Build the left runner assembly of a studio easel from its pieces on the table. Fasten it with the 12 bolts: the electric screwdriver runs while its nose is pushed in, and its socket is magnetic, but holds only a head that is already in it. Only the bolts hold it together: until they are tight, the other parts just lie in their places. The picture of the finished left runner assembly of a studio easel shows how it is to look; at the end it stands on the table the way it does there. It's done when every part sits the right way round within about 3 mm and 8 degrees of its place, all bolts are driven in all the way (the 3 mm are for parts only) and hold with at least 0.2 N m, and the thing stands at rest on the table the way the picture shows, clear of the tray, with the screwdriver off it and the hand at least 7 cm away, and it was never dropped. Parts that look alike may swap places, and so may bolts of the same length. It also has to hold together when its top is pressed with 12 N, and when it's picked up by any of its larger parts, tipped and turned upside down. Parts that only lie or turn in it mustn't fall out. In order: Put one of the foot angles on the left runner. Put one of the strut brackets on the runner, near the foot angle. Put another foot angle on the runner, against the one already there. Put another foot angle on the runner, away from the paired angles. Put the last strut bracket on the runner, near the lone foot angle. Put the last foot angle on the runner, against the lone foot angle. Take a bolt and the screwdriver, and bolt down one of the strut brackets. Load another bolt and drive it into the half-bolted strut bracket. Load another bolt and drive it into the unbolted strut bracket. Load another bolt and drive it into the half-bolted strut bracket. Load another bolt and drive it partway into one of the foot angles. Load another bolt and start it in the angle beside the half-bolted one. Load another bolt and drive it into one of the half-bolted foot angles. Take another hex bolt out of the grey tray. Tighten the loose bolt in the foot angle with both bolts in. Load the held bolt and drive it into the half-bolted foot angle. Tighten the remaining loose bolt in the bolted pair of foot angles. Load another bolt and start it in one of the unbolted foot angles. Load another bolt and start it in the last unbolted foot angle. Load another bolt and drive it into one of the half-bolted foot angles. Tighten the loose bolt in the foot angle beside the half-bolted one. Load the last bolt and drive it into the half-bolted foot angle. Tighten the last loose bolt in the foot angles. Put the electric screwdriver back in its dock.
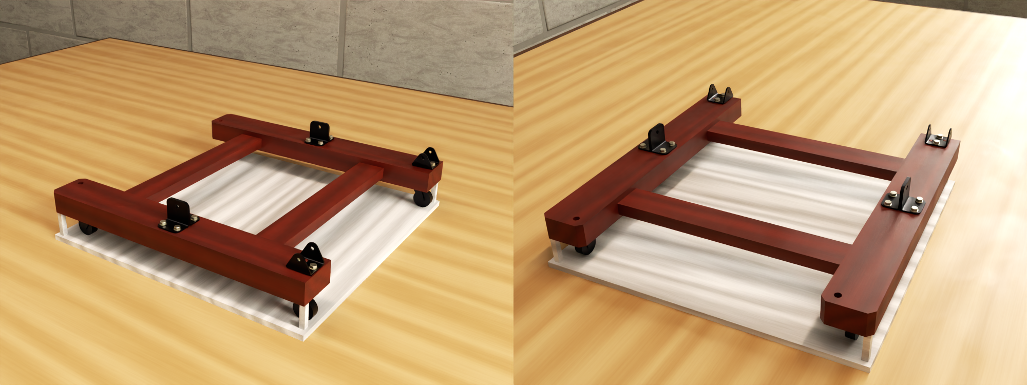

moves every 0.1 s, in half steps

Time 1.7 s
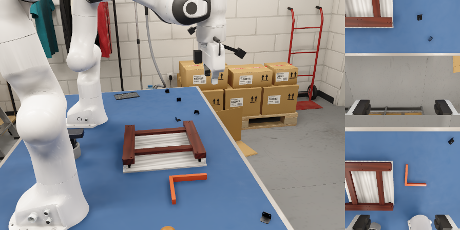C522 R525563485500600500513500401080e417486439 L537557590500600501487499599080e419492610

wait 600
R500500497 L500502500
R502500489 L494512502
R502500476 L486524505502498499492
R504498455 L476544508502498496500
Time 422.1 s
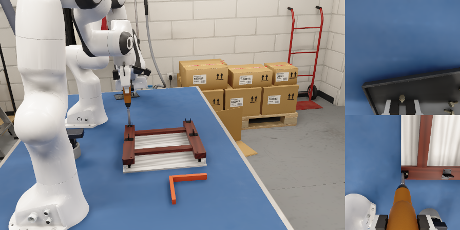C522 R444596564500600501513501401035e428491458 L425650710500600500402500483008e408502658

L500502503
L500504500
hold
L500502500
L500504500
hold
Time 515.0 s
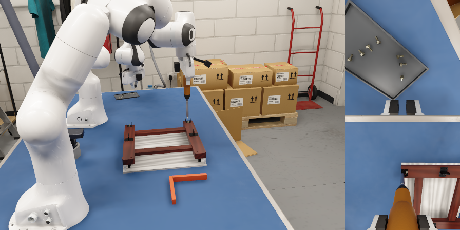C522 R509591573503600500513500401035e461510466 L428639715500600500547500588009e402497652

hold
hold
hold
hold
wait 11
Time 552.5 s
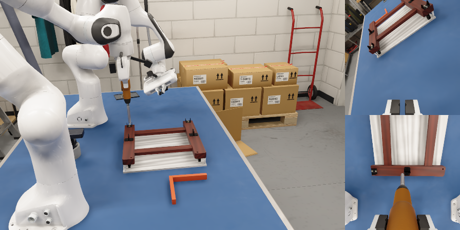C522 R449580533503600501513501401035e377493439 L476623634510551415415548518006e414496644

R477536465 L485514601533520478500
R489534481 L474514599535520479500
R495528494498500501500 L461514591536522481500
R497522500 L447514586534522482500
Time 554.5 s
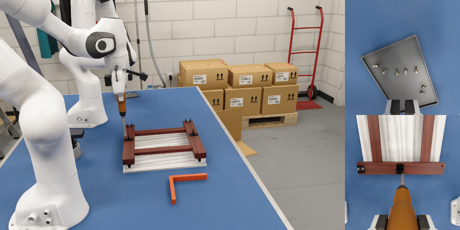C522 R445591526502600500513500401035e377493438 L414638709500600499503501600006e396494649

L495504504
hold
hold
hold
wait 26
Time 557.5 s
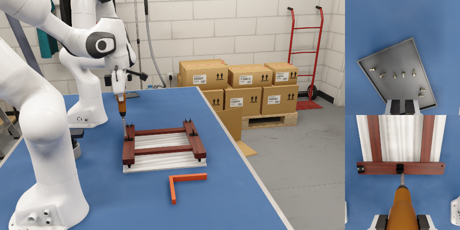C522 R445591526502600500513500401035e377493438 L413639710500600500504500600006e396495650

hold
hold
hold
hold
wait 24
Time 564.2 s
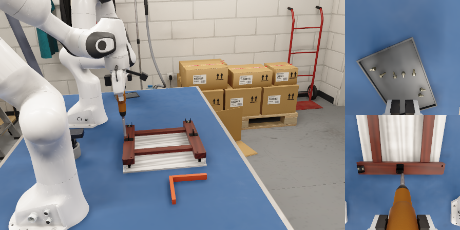C522 R445591526502600500513500401035e377493438 L413639710500600500504500600006e396495650

hold
hold
hold
hold
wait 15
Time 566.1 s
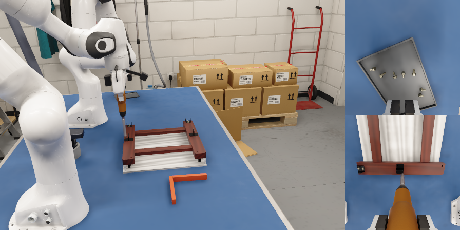C522 R445591526502600500513500401035e377493438 L413639710500600500504500600006e396495650

hold
hold
hold
hold
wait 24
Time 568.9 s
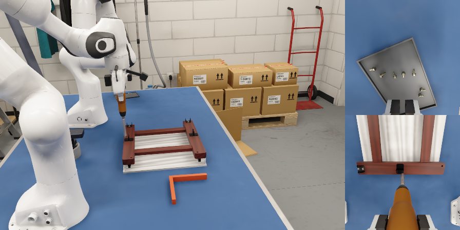C522 R445591526502600500513500401035e377493438 L413639710500600500504500600006e396495650

R501504502 L501506502
R501510502 L503512500500498500500
R500512500 L506522501500496500500
R500510500 L507528502500494500500
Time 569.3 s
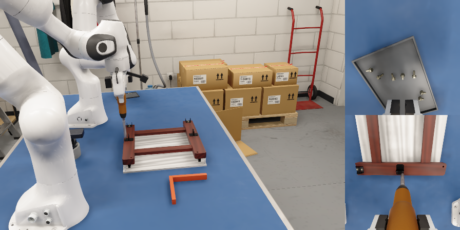C522 R445593526502600500513500401035e378493439 L413641710500600501503499600006e397496652

R500506500 L506532501500494500500
R502504499 L504528502
R500502500 L501522502500498500500
R500502500 L500514500
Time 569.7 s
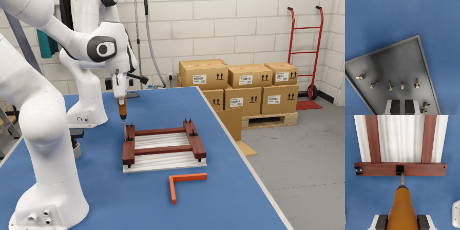C522 R445594526502600500513500401035e379493439 L414648710500600500499500600006e399500658

R500502500 L500508500
R500504500 L501506502
L501506502
L500506500
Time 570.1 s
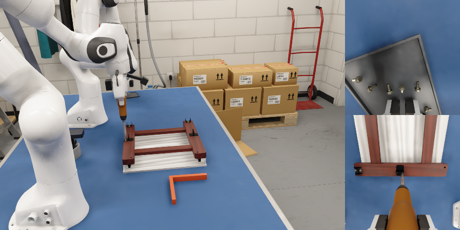C522 R445595526502600500513500401035e379492440 L414649711500600500499500600006e400501660

R502500499 L500506500
R503500498 L500504500
hold
L497500500
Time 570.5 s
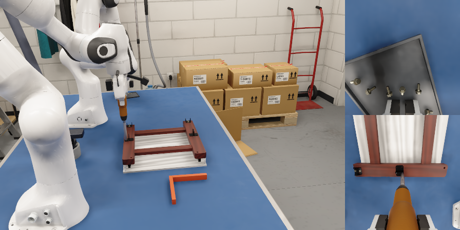C522 R445595526502600500513500401035e379492440 L414650711500600500499500600006e400502660

R500500500 L493500500
L490500500
L491500502
L493500500
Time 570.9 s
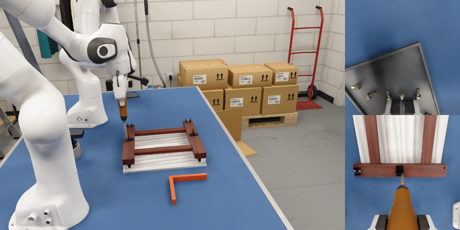C522 R445595526502600500513500401035e380492440 L413650711500600500499500600006e399501661

hold
L499502498
L500504500
hold
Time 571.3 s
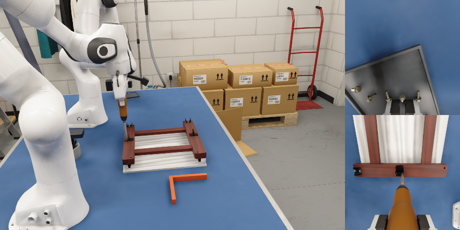C522 R445595526502600500513500401035e380492440 L412650711500600500499500600006e399502661

L500504500
hold
L500506500
hold
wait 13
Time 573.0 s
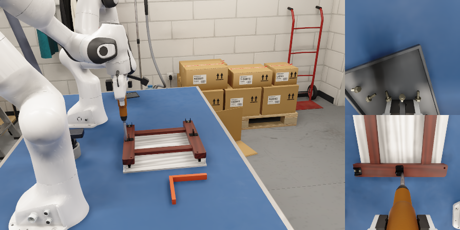C522 R445595526502600500513500401035e380492440 L412650711500600500499500600006e399502661

hold
hold
hold
hold
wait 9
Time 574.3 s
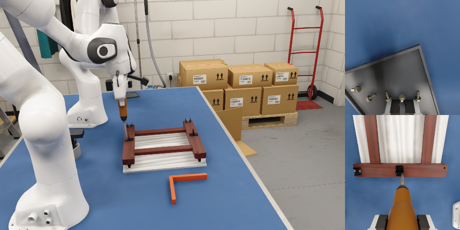C522 R445595526502600500513500401035e380492440 L412650711500600500499500600006e399502661

hold
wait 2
R497498500 L500504500
R494498499500500497500 L500500500
hold
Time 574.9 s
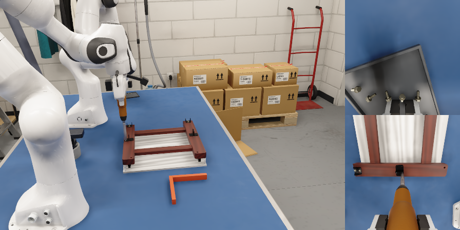C522 R445595526503600500513500401035e379493439 L412650711500600500499500600006e399502661

R497502500
hold
R500504500 L500500500
hold
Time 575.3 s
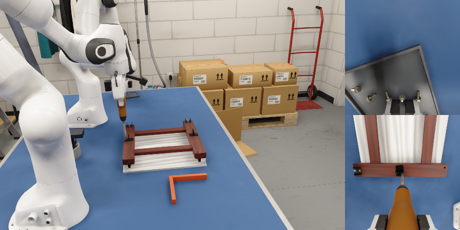C522 R444596526504600500513500401035e379493439 L412650711500600500499500600006e399502661

hold
L500500500500500500494
hold
hold
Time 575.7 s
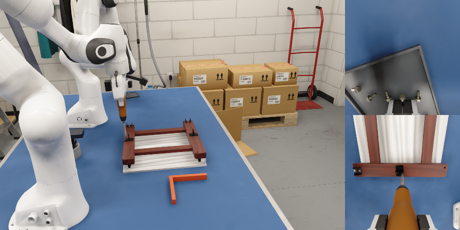C522 R444596526504600500513500401035e379493439 L412650711500600500499500600001e399502661

hold
hold
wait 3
L500498500
L502492499
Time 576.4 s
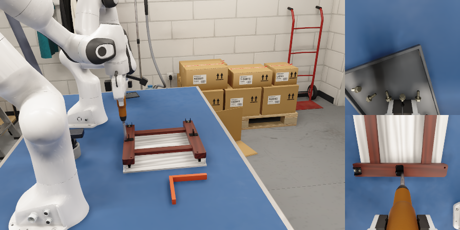C522 R444596526504600500513500401035e379493439 L412650711500600500499500600002e399502661

L505482494499498498500
L518472487494494499500
L531464477492490499500
L545464467487484500500
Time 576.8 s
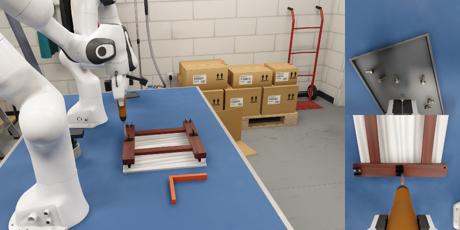C522 R444596526504600500513500401035e379493440 L416645708501600497495503600002e398498655

L555470457484480499500
L562478449481478501500
L565482450480478500500
L566486451478476501500
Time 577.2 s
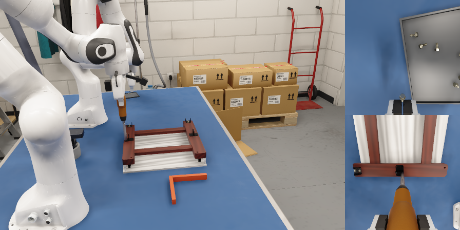C522 R444596526504600500513500401035e379493440 L428640698502599485479515597002e401494647

L566490451478476501500
L566490448480478503500
L565488447480478503500
L564486448479478505500
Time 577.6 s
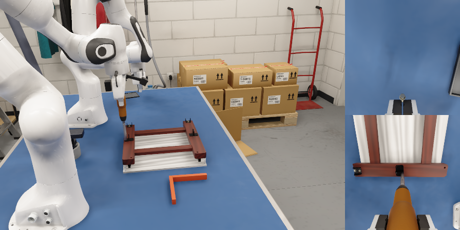C522 R444596526504600500513500401035e379493439 L442637687503596471462528588002e404493644

L564486448479478505500
L564488448479478505500
L564488448479478505500
L562488449478478507500
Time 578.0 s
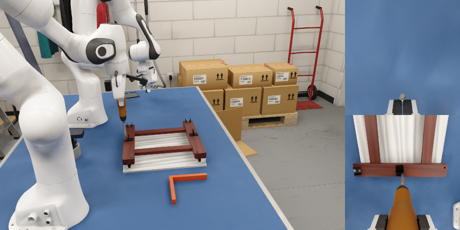C522 R444596526504600500513500401035e379493439 L455634676505591458446538575002e407494643

L562488449478478507500
L559488449479480508500
L557488446479480508500
L550488440478480511500
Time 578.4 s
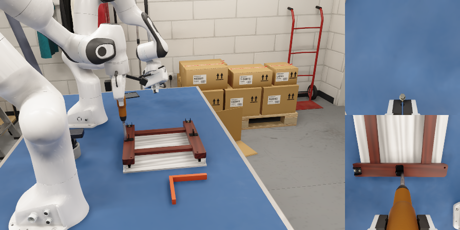C522 R444596526504600500513500401035e379493439 L468632664507584445433544559002e411495643

L546486434478480511500
L538484430478482511500
L530486426478482511500
L521486425477482512500
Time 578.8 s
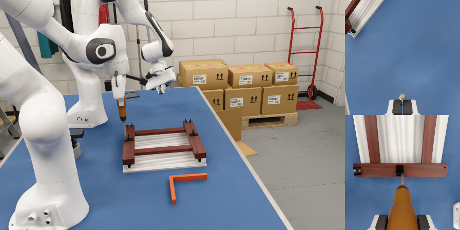C522 R444596526504600500513500401035e379493439 L476628649508575434421545542002e413495641

L516486424478482514500
L509486424478484514500
L505486422478484514500
L501488420477484517500
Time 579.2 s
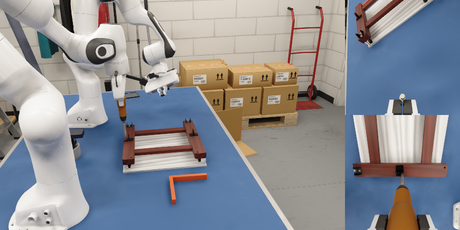C522 R445596526504600500513500401035e379493439 L478626633510564424412541524002e414494638

L499486418477486517500
L499486418477488517500
L503484420477488517500
L501484420477488517500
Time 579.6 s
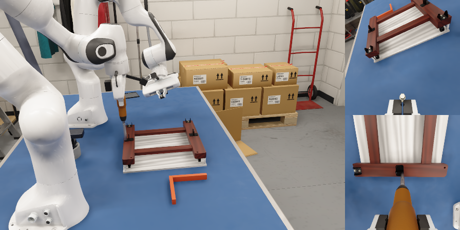C522 R445596526504600500513500401035e379493439 L478623615510553416406532508002e415493634

L499486418477488517500
L501486417479488518500e506502495
L502486419477490519500
L502486422477490519500
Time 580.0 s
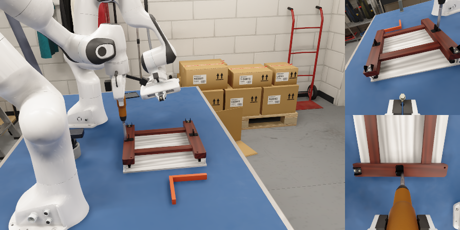C522 R445596526504600500513500401035e379493439 L479619597511540409402518496002e417493632

L497488422479492518500
L498488427480492517500
L501490434482494516500
L503494453486496511500
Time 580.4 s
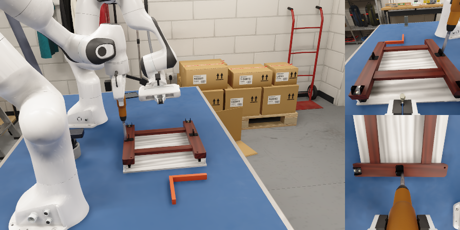C522 R444596526504600500513500401035e379493439 L478617583512530405401505489002e420494631

L501496472490498507500
L500498490
hold
L500500500
L500500500
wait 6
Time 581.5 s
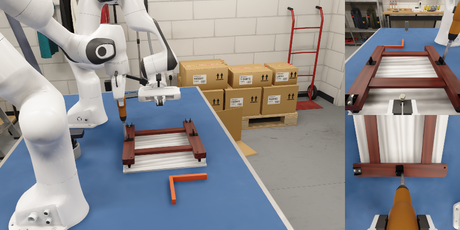C522 R444596526504600500513500401035e379493439 L478616578512525404401500488002e421495632

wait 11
R500506497
R500508497
R500510497
hold
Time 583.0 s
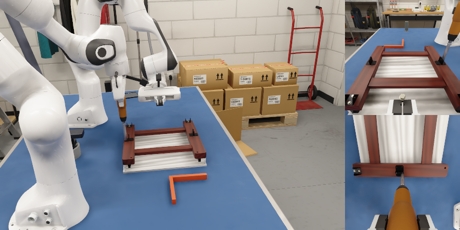C522 R445596526504600501513500401035e379493439 L478616578512525404401500488002e421495632

hold
hold
hold
R499508498
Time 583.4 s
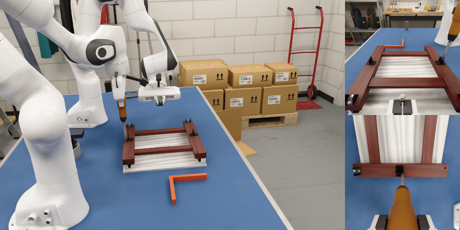C522 R445596526504600501513500401035e379493440 L478616578512525404401500488002e421495632

hold
R499506498
hold
hold
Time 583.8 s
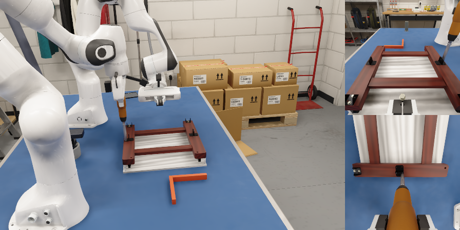C522 R444596525504600501513500401035e379493439 L478616578512525404401500488002e421495632

hold
hold
R500502500
R500496500
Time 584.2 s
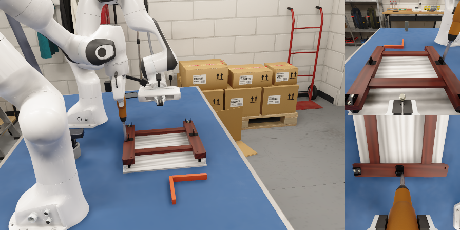C522 R444596526504600500513500401035e379493439 L478616578512525404401500488002e421495632

R499488498
R499482498
R499474498
R500478500
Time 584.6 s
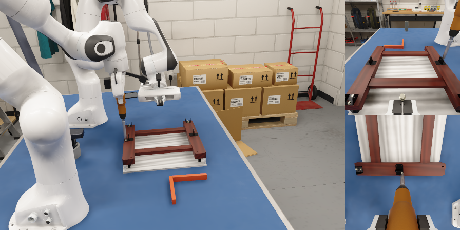C522 R444592525504600500513500401035e377493438 L478616578512525404401500488002e421495632

R498484501
R500488503
hold
hold
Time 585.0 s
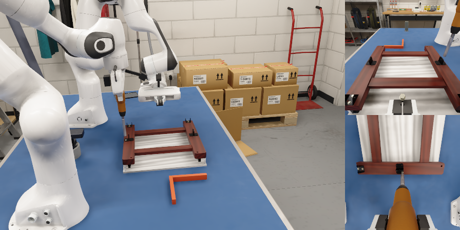C522 R444591525504600500513500401035e376494437 L478616578512525404401500488002e421495632

hold
R500498500
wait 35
R500496500
R500490500
R500484500
R501478502
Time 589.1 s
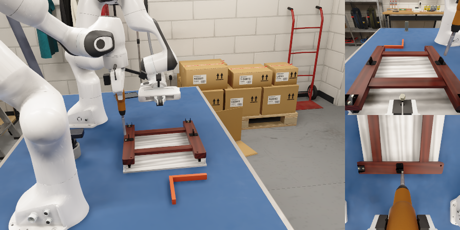C522 R444589525504600500513500401035e375494436 L478616578512525404401500488002e421495632

R501476504
R506478511
R514480522
R525478537
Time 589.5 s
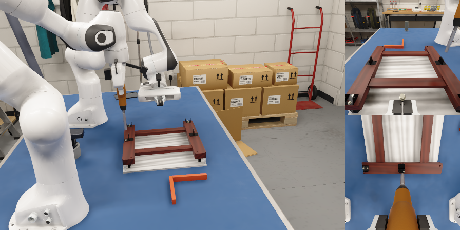C522 R446585528504600500513500401035e376494437 L478616578512525404401500488002e421495632

R534470552e538484541
R541464562
R546462568
R549464573501500502500
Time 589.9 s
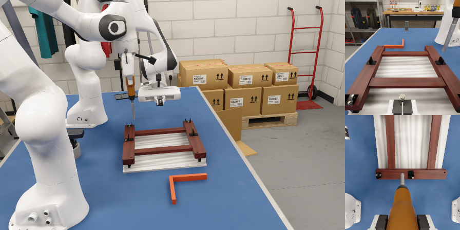C522 R454578540504600499513499401035e387490446 L478616578512525404401500488002e421495632

R550466575
R549468573
R545468574
R546468576
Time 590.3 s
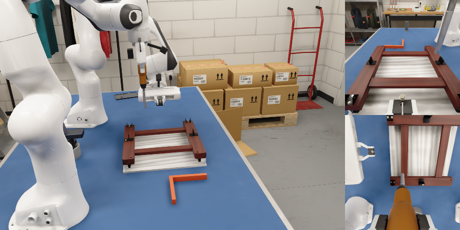C522 R464571556503600499513499401035e409488453 L478616578512525404401500488002e421495632

R549468576
R549472573
R543482568
R533496558
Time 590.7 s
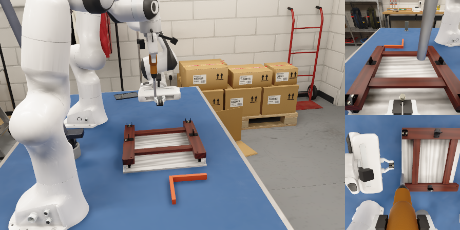C522 R474565571503600499513499401035e438494458 L478616578512525404401500488002e421495632

R522506543
R513512528
R503510515
hold
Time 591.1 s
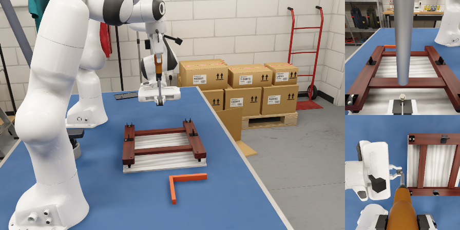C522 R478567578503600500513499401035e446499463 L478616578512525404401500488002e421495632

R498500501501500502500
hold
hold
hold
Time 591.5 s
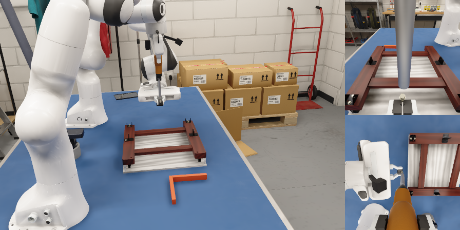C522 R478568578502600500513500401035e446499463 L478616578512525404401500488002e421495632

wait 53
R500500500
R500504500
R501510502
R502514503
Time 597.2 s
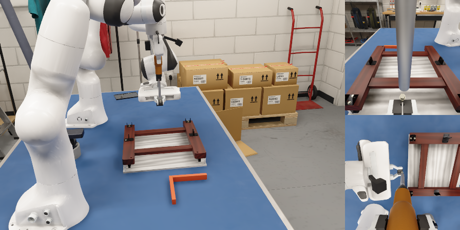C522 R478569578502600500513500401035e446499463 L478616578512525404401500488002e421495632

R503512500498500501500
R503508500
R501506502
R501506502
